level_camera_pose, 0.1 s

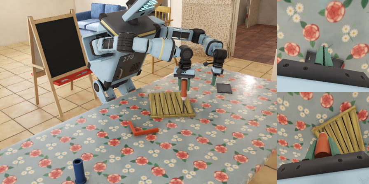R 229 638 1379, 1 100 1, -96 1 26, 34. L 482 766 1716, -17 98 -7, 13 9 99, 3. Base. Camera 810, -2 43 90, 100 4 0
R557660595501600501404501526034 L620692679483598493513509599003 B500500500

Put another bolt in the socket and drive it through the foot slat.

R557661595501600501403500526000 L610692671472595490504512599005
